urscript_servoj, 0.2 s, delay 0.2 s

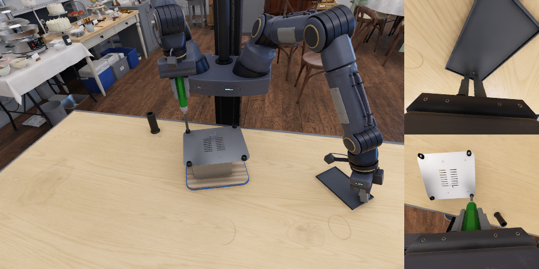R joints -33 32 -8 100 -17 58 14, 430 -57 299, 0 0 -100, 36 -93 1, 27. L joints 20 67 -33 70 -1 17 39, 519 559 18, 16 34 -93, -91 42 0, 10. Torso joints 596. Camera 1000 199 657, -71 -25 -66, -26 96 -8
servoj([-0.5680, 0.5577, -0.1428, 1.7515, -0.2895, 1.0057, 0.2522]) # right
rq_move(192) # right
servoj([0.3422, 1.1702, -0.5739, 1.2287, -0.0222, 0.2995, 0.6753]) # left
rq_move(231) # left
set_torso([0.596])

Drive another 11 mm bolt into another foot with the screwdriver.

servoj([-0.5687, 0.5602, -0.1437, 1.7585, -0.2910, 0.9957, 0.2564]) # right
rq_move(255) # right
servoj([0.3437, 1.1745, -0.5746, 1.2248, -0.0222, 0.3008, 0.6759]) # left
